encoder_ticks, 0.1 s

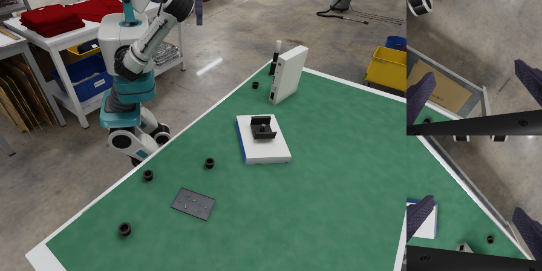R joints 138 11 -88 69 -48 115 -104, 371 -40 469, 0 0 -100, 14 99 0, 128. L joints -13 133 27 84 131 -101 6, 402 409 381, -1 1 -100, 13 99 0, 128. Torso joints 297. Base. Camera 170 -1186 840, 14 72 -68, 98 -19 0
3613,2177,1050,2830,1505,3354,866,128,1903,3562,2352,3004,3542,896,2117,128,297,0,0,2048

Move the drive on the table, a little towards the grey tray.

3613,2181,1050,2834,1505,3356,864,128,1900,3563,2355,3005,3544,899,2115,128,297,15,-2,1964
